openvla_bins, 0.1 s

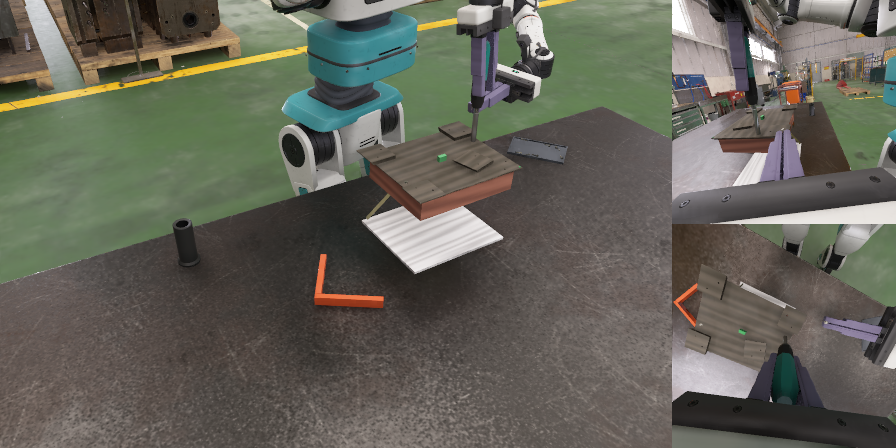R 302 -280 1207, 10 86 50, 69 -42 58, 27. L 320 -269 1357, -73 50 -45, -67 -44 60, 2. Base. Camera 802, 0 -81 -59

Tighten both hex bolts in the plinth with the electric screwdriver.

128 128 128 128 128 128 0 128 128 128 128 128 128 0 128 128 128
